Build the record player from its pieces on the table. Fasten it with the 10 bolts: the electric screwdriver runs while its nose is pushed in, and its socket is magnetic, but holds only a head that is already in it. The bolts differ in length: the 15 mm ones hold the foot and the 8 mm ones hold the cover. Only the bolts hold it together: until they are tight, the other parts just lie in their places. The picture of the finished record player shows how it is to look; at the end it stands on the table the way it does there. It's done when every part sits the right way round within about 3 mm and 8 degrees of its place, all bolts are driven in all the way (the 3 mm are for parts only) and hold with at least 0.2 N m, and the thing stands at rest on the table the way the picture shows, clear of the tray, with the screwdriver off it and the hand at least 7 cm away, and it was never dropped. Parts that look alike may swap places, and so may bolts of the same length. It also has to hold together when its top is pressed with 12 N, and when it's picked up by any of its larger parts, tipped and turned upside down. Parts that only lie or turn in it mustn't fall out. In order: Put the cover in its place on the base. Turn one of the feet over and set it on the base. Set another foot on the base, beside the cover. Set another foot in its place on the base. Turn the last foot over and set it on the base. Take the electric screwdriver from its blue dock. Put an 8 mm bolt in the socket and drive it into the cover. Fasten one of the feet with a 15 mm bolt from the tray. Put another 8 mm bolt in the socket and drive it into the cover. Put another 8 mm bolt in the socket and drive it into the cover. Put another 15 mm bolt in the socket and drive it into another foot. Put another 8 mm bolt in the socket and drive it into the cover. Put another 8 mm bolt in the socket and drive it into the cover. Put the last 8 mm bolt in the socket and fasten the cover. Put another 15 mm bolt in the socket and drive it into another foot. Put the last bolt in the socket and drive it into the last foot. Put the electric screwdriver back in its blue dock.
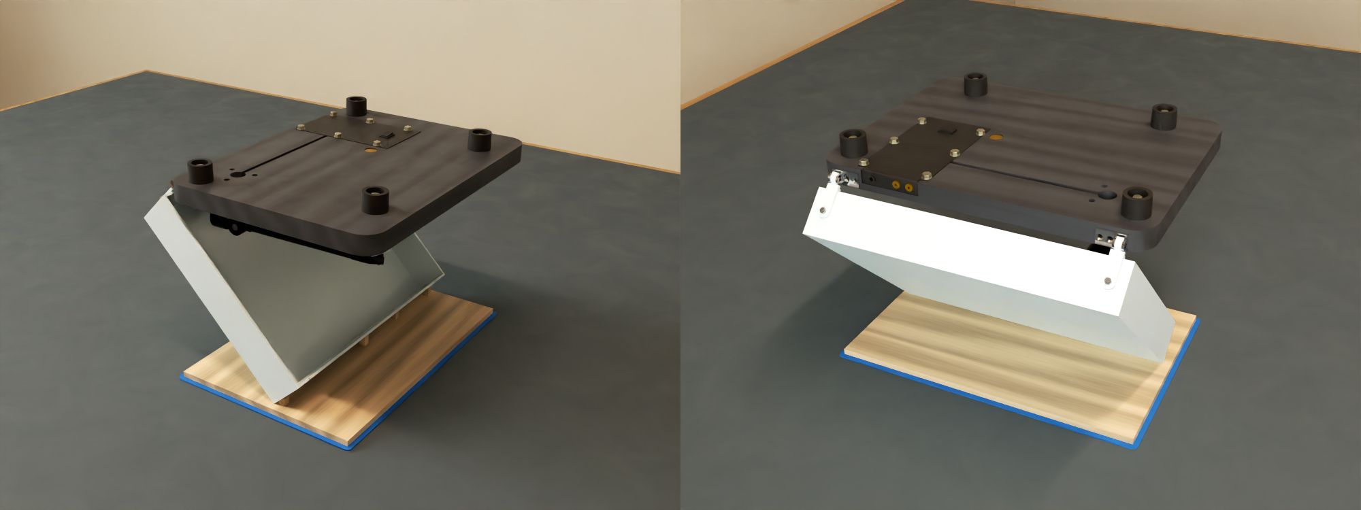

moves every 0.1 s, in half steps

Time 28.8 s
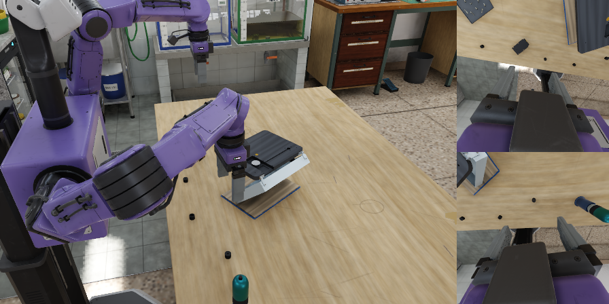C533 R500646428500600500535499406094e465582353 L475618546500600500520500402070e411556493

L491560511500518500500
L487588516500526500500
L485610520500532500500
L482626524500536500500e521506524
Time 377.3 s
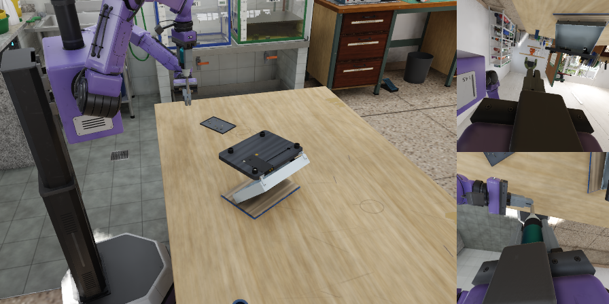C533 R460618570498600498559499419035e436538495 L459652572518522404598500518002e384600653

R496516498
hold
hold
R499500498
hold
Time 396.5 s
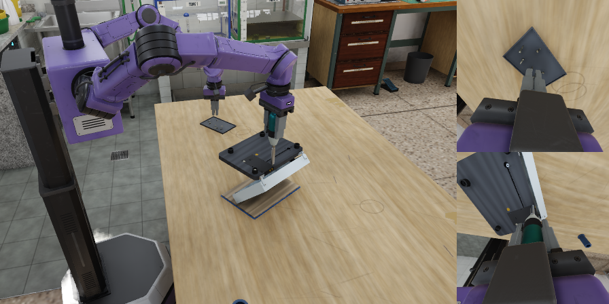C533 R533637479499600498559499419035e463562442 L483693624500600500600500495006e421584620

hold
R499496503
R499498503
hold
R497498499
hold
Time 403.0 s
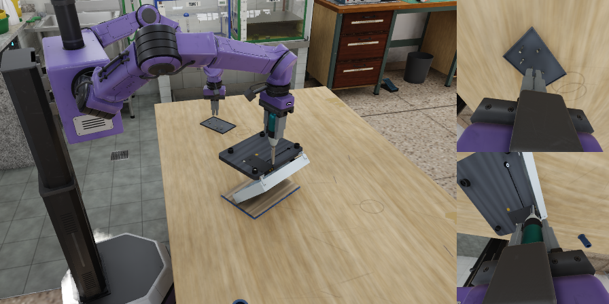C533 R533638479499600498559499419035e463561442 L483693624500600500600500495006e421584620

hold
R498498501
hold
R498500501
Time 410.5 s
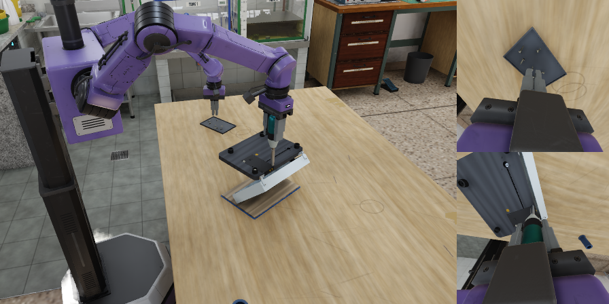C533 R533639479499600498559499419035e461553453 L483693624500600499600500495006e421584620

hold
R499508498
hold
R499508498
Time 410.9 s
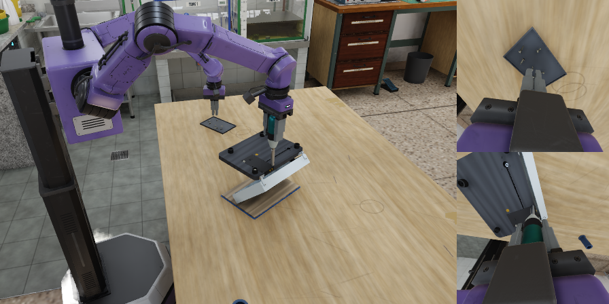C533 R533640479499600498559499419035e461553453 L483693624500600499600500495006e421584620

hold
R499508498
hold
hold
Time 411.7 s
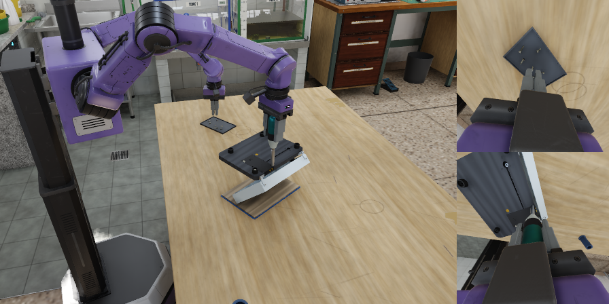C533 R533640479499600498559499419035e461553453 L483693624500600499600500495006e421584620

hold
R499508498
hold
R499508498
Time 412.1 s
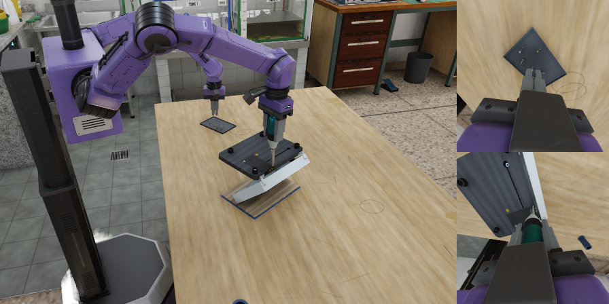C533 R533640480499600498560499420035e461553453 L483693624500600499600500495006e421584620

R499510498
hold
hold
R499508498
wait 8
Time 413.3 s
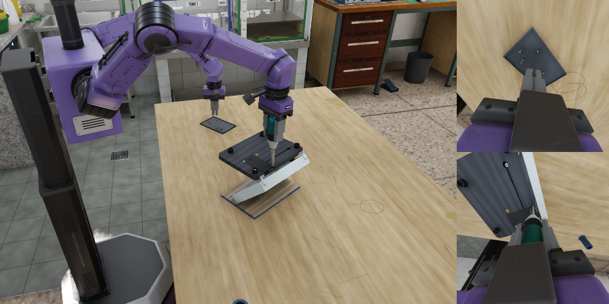C533 R533640479499600498559499419035e461553453 L483693624500600499600500495006e421584620

Re494466601
hold
hold
R498508501
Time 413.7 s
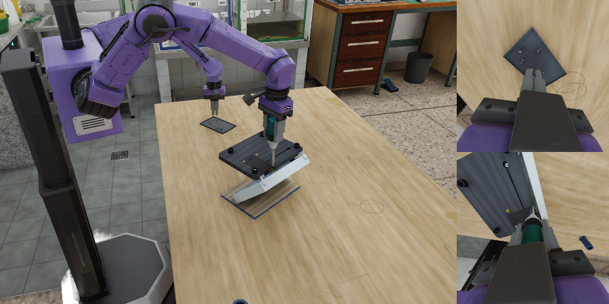C533 R533640479500600499559499419035e460549464 L483693624500600499600500495006e421584620

hold
hold
hold
hold
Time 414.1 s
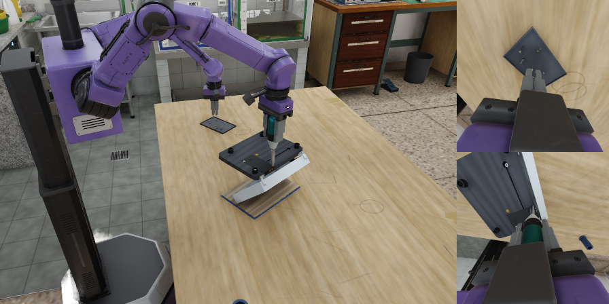C533 R533640479500600499559499419035e460549466 L483693624500600500600500495006e421584620

hold
hold
hold
hold
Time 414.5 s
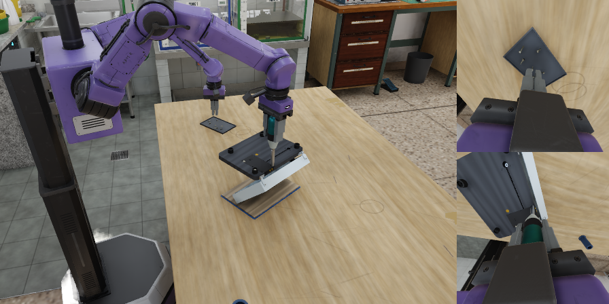C533 R533640479500600498559499419035e460549466 L483693624500600499600500495006e421584620

hold
hold
hold
hold
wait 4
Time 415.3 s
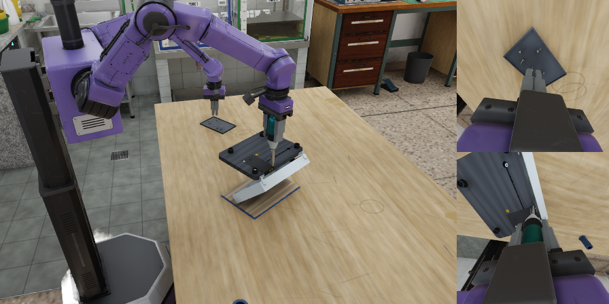C533 R533640479500600498559499419035e460549466 L483693624500600499600500495006e421584620

hold
hold
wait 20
R499506498 L500502500
R499500498 L500506500500502500500
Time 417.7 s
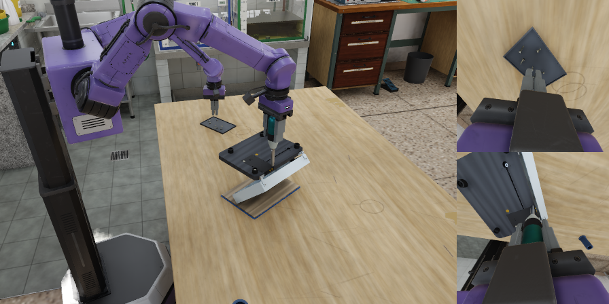C533 R533640479500600498559499419035e460549466 L483693624500600499600500495006e421584620

R501490497 L500514500500504500500
R501474497 L502526499500506500500
R501462497 L503536498500508500500
R500448500 L502544496500510500500
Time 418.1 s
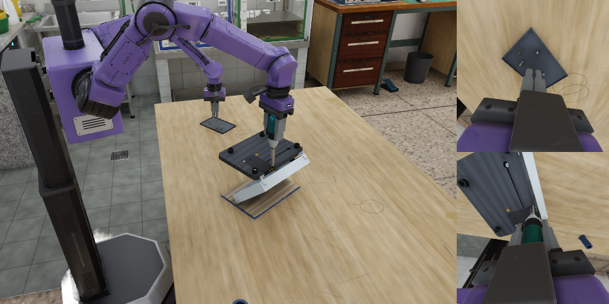C533 R533638479498600499559500419035e459548465 L483696624500600499600500492006e421587620

R497446502 L499544498
R497456502 L498540501500506500500
R498470501 L499532503500504500500
R500484500 L501522502
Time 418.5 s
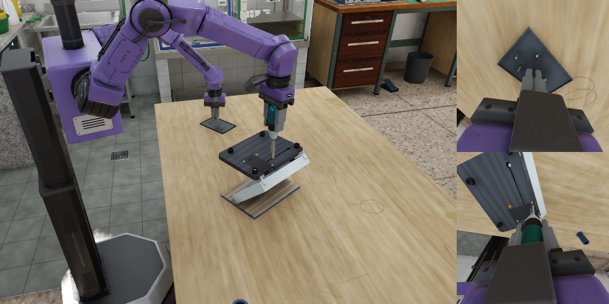C533 R533631479499600498559499419035e457546466 L483702624500600499599500488006e423592620

L500514500
hold
hold
hold
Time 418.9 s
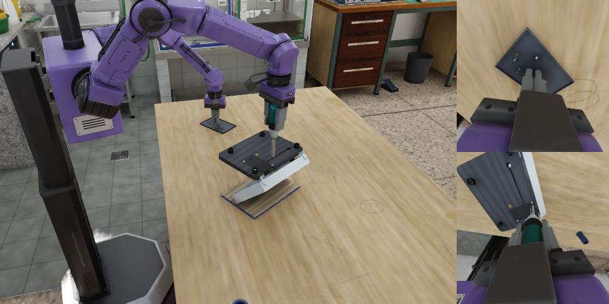C533 R533631479499600498559499419035e457546466 L483704624500600499599500488006e423593620

hold
hold
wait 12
L500502500500496500500
L497508499500488500500
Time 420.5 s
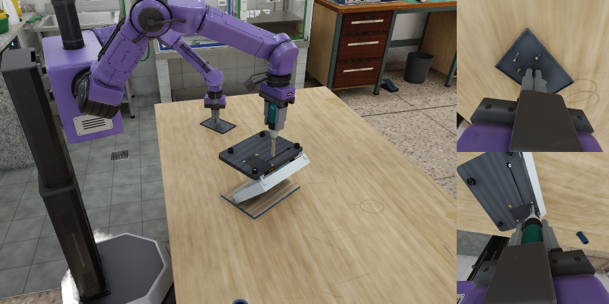C533 R533631479499600498559499419035e457546466 L484704624500600499599500488006e423593620

L497510499500486500500
L497512499
L497512499
L497510499
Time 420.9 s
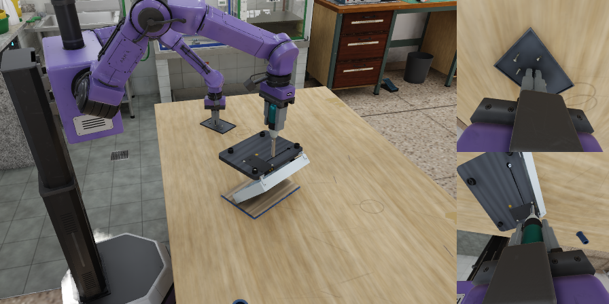C533 R533631479499600498559499419035e457546466 L483705624500600499600500494006e423594619

L497508499
L498506501
L498506501
L498506501
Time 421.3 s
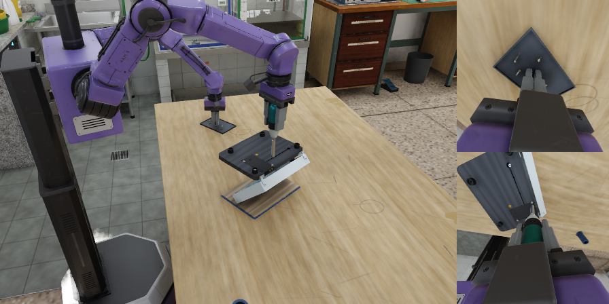C533 R533631479499600498559499419035e457546466 L483706623500600499600500494006e424595619

L498500501
hold
hold
hold
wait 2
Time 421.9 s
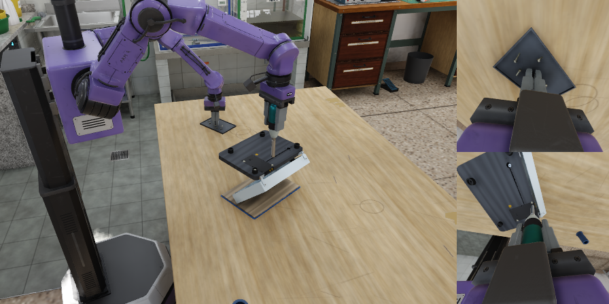C533 R533631479499600498559499419035e457546466 L483706624500600499600500494006e424595619

hold
hold
hold
L500500500
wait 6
L500500500500500500495
hold
hold
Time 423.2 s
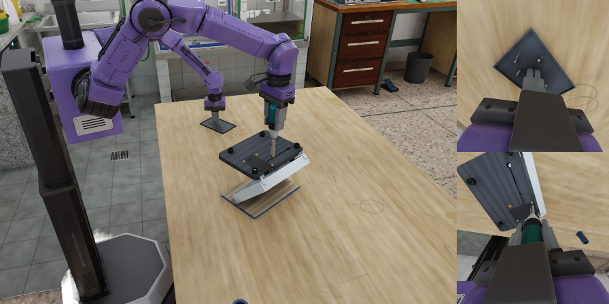C533 R533631479499600498559499419035e457546466 L483706624500600499600500494002e424595619

L498500501
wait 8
R497496502 L500498500
R492496510 L500492500
R483494521 L501482497
R468490541 L497466492499498498500
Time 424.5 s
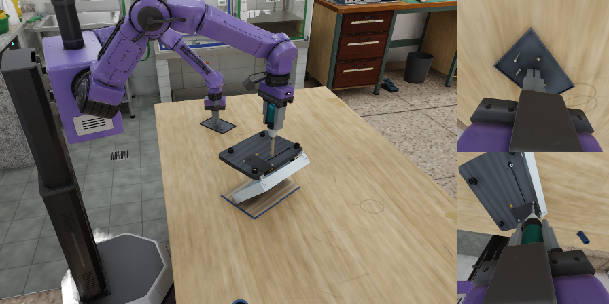C533 R532630481498600498559499419035e456546466 L483705623500600500600500494002e424594619

R452486562 L493452486496498498500
R435484583 L483438471488494496500
R423480596 L472426451476492497500
R415478606 L462418429462490494500
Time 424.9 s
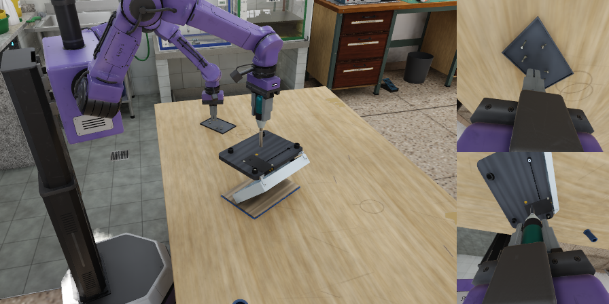C533 R523628493499600498559499419035e451542470 L481696619502600493600498497002e421586620

R412478609 L455410412448488494500
R410478610 L449404400435488493500
R410478610 L446398392425488493500e399484600
R410478610 L445398390419488492500
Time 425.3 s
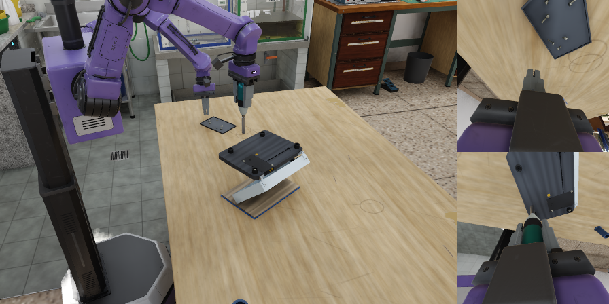C533 R510625509499600498559499419035e442537477 L473682605507593463600495505002e410577631

R410478610 L447398393415488493500
R410482610 L450400398412490492500
R412484609 L455402405411492493500
R413484607 L457404408409492491500
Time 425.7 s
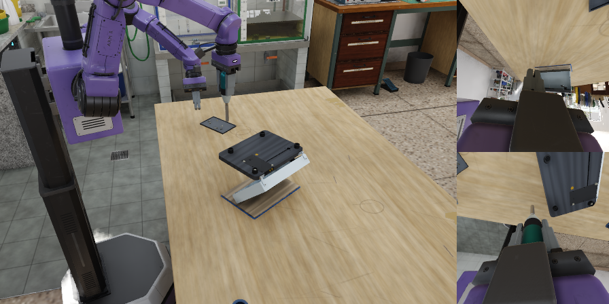C533 R496623526499600498559499419035e433535484 L466667589513568427599495513002e394582645

R413482607 L460408416411494493500
R415478609 L464418423419494495500
R413478610e474498530 L472430430431496494500
R412478613e495500518 L482450438449496496500e479560515
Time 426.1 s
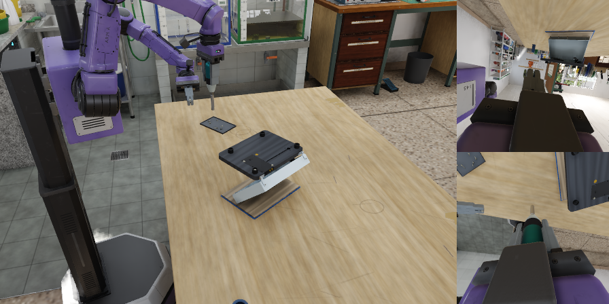C533 R483620542499600497558498419035e427534491 L460655578517533407598498517002e385594652

R410480612e517504508 L489468445464498498500
R410480612e532508505 L495484457
R412478609e539512507 L499492470
R418480600e542516512
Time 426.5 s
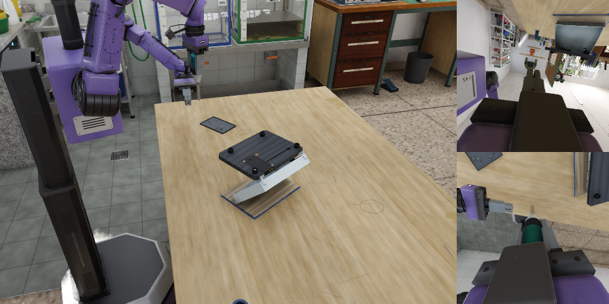C533 R470617559499600497559498419035e430535492 L459652572517522404598500518002e385599653

R429480587e540516516
R444484567e533516516
R462488548
R478494527
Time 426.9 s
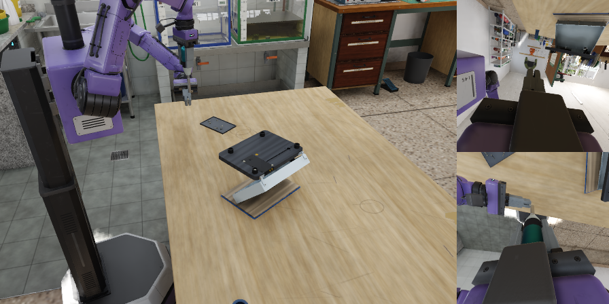C533 R462615570499600498559499419035e435538495 L459652571518522404598500518002e385599653

hold
hold
hold
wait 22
R499504498
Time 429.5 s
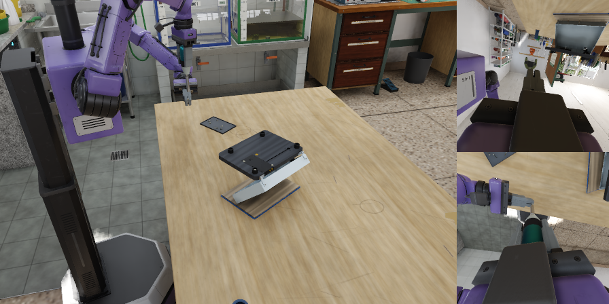C533 R461615571499600498559499419035e435538496 L459652571518522404598500518002e385599653

R498514497
R497524495
R497528492
R498524494
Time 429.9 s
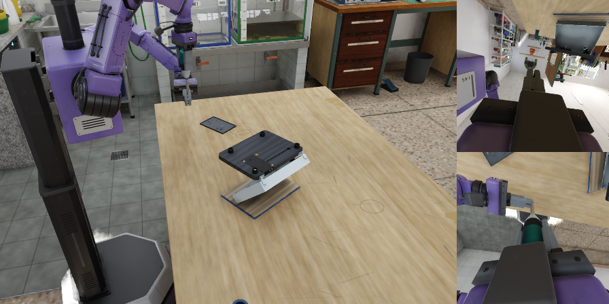C533 R460619570499600498559499419035e435538496 L459652571518522404598500518002e385599653

hold
hold
R499500498
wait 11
R500502500
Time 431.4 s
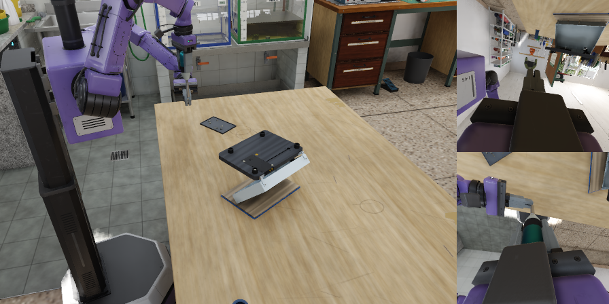C533 R460620570499600498559499419035e435538496 L459652571518522404598500518002e385599653

R500506500
R500510500
R500510500
hold
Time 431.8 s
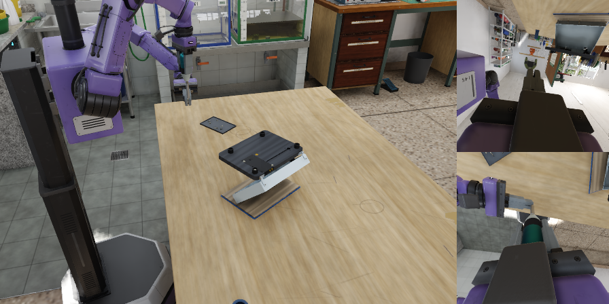C533 R460622570499600498559499419035e435538496 L459652571518522404598500518002e385599653

R500504500
R500504500
R500504500
R500504500
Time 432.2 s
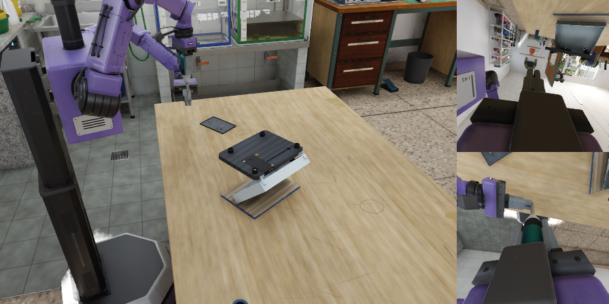C533 R461623570499600498559499419035e436539497 L459652571518522404598500518002e385599653

R500498500
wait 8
R498500501
R497500502
R494500502
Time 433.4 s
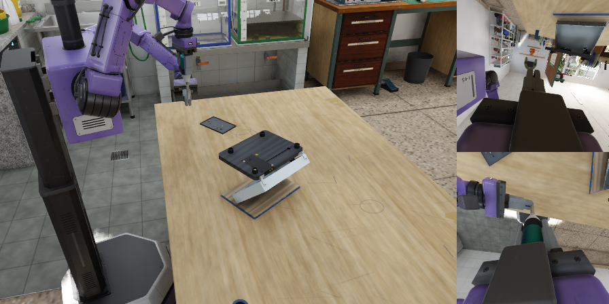C533 R460623570499600498559499419035e436539497 L459652571518522404598500518002e385599653

R493500500
R492500496
R495500493
R500500493
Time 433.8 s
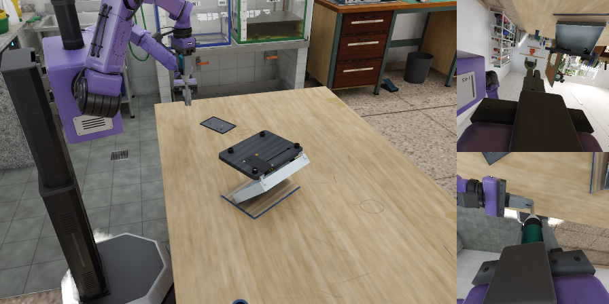C533 R460623570499600498559499419035e435538497 L459652571518522404598500518002e385599653

R504500495
R507500500
hold
R502500506
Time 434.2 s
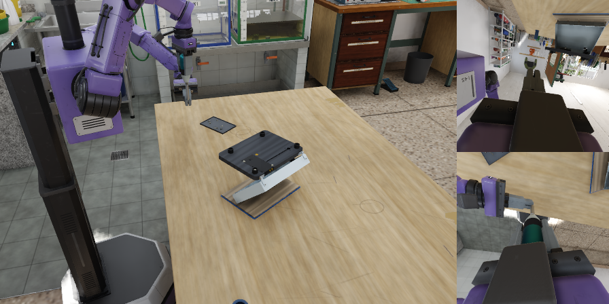C533 R460623570498600498559499419035e436539496 L460652571518522404598500518002e385599653

hold
R497500502
R496500501
R496498498
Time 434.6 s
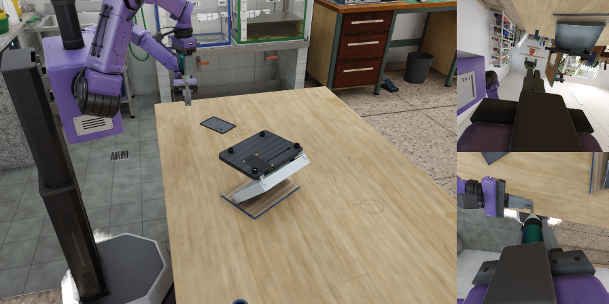C533 R460623570498600497559499419035e435539497 L459652571518522404598500518002e385599653

hold
R500498500
R500498500501512502500e511502498
R499500503501528502500e512504497
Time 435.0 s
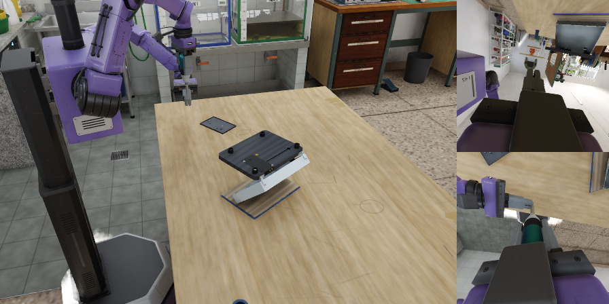C533 R460623570498600497557499418035e435539497 L459652571518522404598500518002e385599653

R499500503500542500500
R498500501500552500500e498500501
R498500501502554499500e501500497
R498500501502556499500
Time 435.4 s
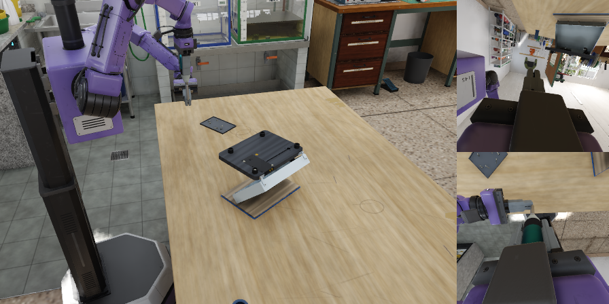C533 R460623570498600498534498406035e436539497 L459652571518522404598500518002e385599653

R500500500503544501500
R500500500
hold
R498500501500504500500
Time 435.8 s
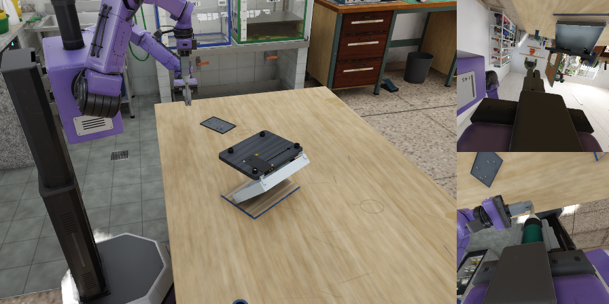C533 R460623570497600499519499402035e435539497 L460652571518522404598500518002e385599653

hold
hold
R500500500
hold
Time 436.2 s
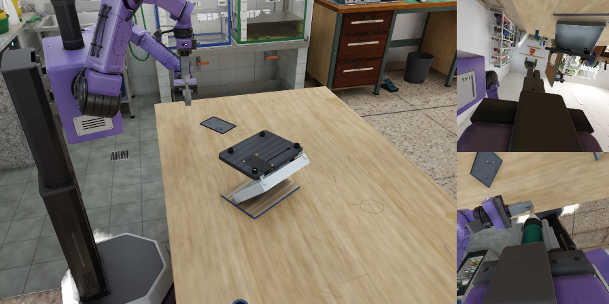C533 R460623570497600498518499402035e435539497 L459652571518522404598500518002e385599653

R500500500500512500500e511500495
R500500500500528500500e511500495
R500500500502542499500
R500500500502550499500e496498498
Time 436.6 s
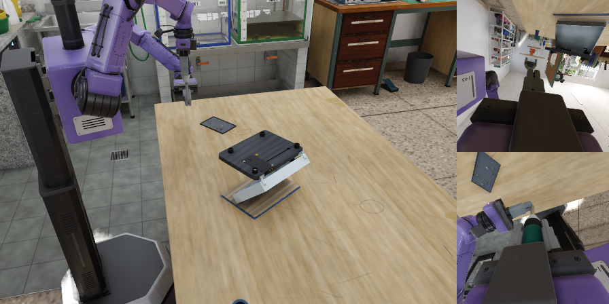C533 R460623570497600499505499400035e436539497 L460652571518522404598500518002e385599653

R500498500502554499500e499500496
R500498500500554500500
R500498500500544500500
hold
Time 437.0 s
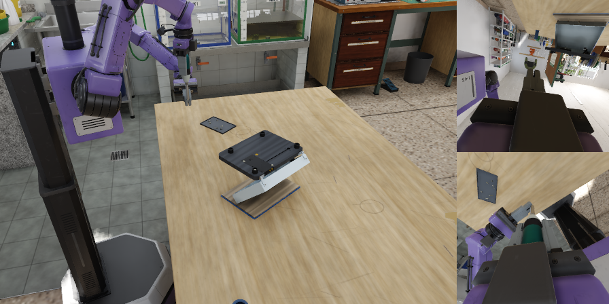C533 R460623570497600499478499402035e435538496 L460652571518522404598500518002e385599653

hold
hold
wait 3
R500500500500502500500
R500500500500514500500e509500496
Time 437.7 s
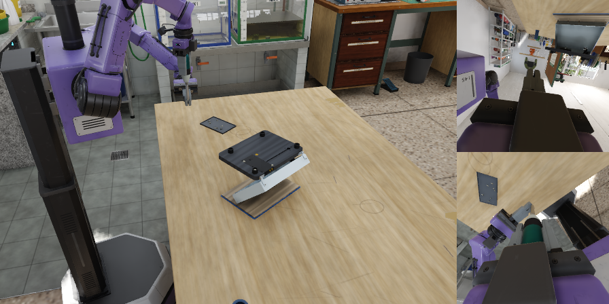C533 R460623571497600500475499403035e434538497 L460652571518522404598500518002e385599653

R500500500500530500500e509500496
R500500500500544500500
R500500500500552500500e505500497
R501500502500554500500
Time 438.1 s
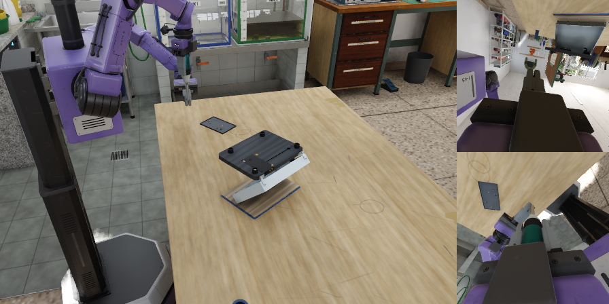C533 R460623571497600500458499409035e435538496 L460652571518522404598500518002e385599653

R498498501500554500500e502500499
R498498501500542500500
R498498501
hold
